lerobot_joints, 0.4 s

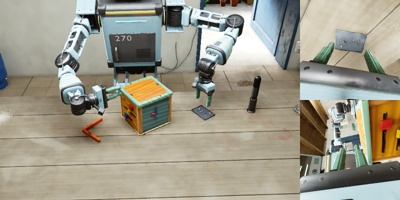R joints 81 19 -66 46 -29 98 -9, 512 -62 243, -52 85 1, -1 1 -100, 24. L joints 104 71 -110 113 78 -68 -16, 398 377 93, 0 0 -100, -87 -49 0, 80. Torso joints 464. Base. Camera 1756 80 1049, -82 1 -57, 2 100 -2
{"right_j1.pos": 81.3, "right_j2.pos": 18.9, "right_j3.pos": -66.3, "right_j4.pos": 45.6, "right_j5.pos": -28.8, "right_j6.pos": 98.4, "right_j7.pos": -8.8, "right_grip.pos": 22, "left_j1.pos": 104.3, "left_j2.pos": 70.8, "left_j3.pos": -110.1, "left_j4.pos": 113.3, "left_j5.pos": 78.2, "left_j6.pos": -68.0, "left_j7.pos": -15.6, "left_grip.pos": 72, "t1.pos": 464.2, "forward.pos": 0.0, "left.pos": 0.0, "turn_left.pos": 0.0}

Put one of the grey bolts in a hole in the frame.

{"right_j1.pos": 81.3, "right_j2.pos": 18.9, "right_j3.pos": -66.3, "right_j4.pos": 45.5, "right_j5.pos": -28.8, "right_j6.pos": 98.5, "right_j7.pos": -8.8, "right_grip.pos": 22, "left_j1.pos": 103.6, "left_j2.pos": 71.2, "left_j3.pos": -110.4, "left_j4.pos": 113.3, "left_j5.pos": 77.5, "left_j6.pos": -67.2, "left_j7.pos": -15.3, "left_grip.pos": 72, "t1.pos": 464.3, "forward.pos": 0.1, "left.pos": 0.1, "turn_left.pos": 0.0}
